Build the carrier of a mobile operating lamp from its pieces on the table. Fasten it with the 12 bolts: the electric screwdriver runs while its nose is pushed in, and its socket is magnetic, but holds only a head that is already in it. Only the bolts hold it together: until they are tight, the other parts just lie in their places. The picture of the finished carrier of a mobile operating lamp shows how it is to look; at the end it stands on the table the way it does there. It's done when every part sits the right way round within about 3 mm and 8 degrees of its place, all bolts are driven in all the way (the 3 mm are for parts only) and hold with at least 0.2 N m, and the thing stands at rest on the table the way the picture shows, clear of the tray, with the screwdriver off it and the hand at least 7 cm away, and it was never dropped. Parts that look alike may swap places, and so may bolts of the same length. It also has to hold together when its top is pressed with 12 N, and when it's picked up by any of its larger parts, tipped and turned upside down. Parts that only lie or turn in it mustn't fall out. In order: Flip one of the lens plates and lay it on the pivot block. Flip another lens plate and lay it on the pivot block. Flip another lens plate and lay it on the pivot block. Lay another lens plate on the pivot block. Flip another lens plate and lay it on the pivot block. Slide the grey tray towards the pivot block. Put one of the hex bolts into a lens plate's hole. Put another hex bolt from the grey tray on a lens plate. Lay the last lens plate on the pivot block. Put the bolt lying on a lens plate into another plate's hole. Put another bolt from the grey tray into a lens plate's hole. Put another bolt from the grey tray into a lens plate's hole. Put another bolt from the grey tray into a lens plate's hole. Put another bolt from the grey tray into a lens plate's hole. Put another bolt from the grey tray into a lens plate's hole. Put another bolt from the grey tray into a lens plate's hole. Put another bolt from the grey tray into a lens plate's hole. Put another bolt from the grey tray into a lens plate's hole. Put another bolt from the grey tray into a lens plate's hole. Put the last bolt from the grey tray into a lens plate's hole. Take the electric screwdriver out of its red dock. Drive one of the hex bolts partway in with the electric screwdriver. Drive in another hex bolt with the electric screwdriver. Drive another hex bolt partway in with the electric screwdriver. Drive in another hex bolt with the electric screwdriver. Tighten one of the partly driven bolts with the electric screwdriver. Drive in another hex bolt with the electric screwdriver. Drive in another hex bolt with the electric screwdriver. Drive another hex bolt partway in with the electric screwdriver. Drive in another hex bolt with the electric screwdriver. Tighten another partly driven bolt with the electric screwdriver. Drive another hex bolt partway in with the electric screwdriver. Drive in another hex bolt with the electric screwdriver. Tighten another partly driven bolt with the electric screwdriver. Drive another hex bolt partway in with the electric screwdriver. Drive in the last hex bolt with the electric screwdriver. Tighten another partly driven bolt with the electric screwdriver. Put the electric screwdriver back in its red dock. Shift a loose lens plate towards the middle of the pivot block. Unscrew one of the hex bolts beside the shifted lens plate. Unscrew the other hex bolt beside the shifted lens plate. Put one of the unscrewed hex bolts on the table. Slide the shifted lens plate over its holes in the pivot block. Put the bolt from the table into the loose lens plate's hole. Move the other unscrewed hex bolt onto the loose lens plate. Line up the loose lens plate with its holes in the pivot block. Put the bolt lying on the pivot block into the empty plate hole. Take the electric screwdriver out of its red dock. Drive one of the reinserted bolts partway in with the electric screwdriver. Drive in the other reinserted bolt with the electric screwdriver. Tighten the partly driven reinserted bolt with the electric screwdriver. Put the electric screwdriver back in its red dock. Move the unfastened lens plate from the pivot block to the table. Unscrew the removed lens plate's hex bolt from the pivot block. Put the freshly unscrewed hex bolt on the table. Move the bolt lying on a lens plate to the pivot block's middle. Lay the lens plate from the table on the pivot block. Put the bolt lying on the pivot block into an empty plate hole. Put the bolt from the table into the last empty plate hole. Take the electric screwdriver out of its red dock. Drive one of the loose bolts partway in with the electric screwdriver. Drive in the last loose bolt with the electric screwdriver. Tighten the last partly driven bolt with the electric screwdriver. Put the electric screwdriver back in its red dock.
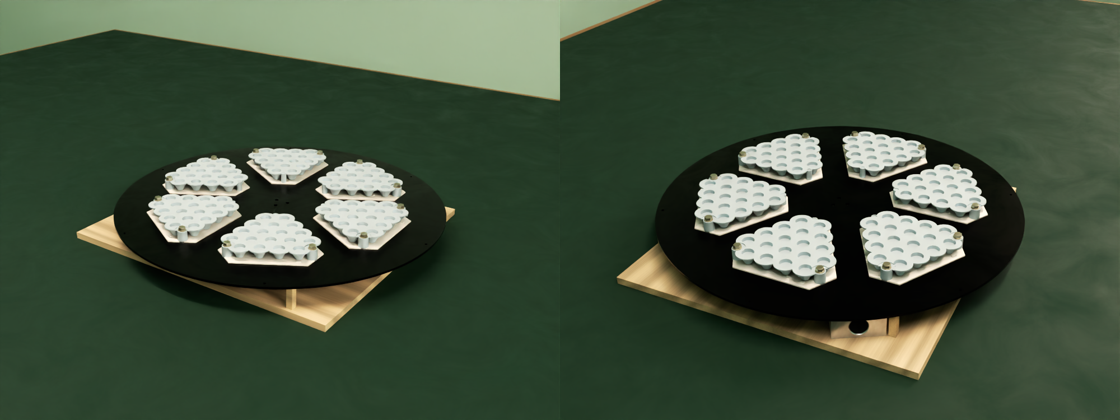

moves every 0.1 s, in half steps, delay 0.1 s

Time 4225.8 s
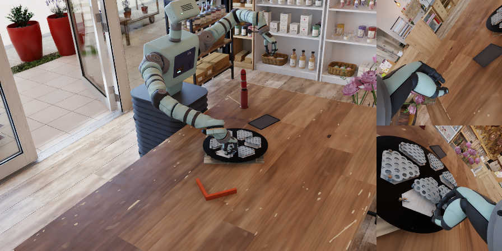C529 R530744615498600499582502557000t514532591i516546592m506537554e457682640 L605680766500600502433499574010t513473605i518449605m503450605e567647855

hold
hold
hold
hold
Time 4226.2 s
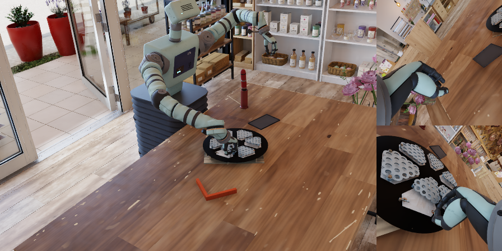C529 R530744615498600499582502557000t514533591i516546591m506537554e457682640 L605680766500600502433499574010t513473605i518449605m503450605e567647855

Rt501503498i501498499
Rt500501500i500499500
Rt500499500i500501500
Rt500498500i500502500
Rt500497500i500503500
Rt500497500i499504500
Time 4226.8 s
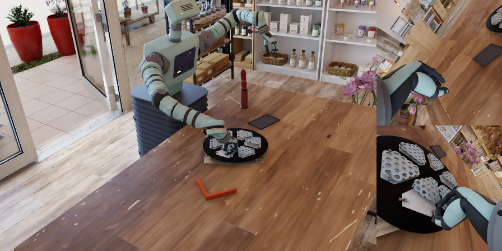C529 R530744615498600499582502557000t514531591i516547591m506537554e457682640 L606680766500600502433499574010t513473605i518449605m503450605e567647855

Rt500494500i499506500m500500503
Rm500500505
hold
Rm499500505
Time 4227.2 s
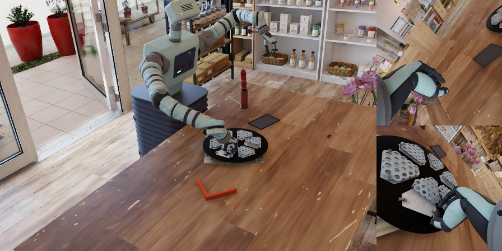C529 R530744615498600499582502557006t514526591i515553591m506537557e457682640 L606680766500600502433499574010t513473605i518449605m503450605e567647855

hold
Rm500500503
hold
Rm500500501
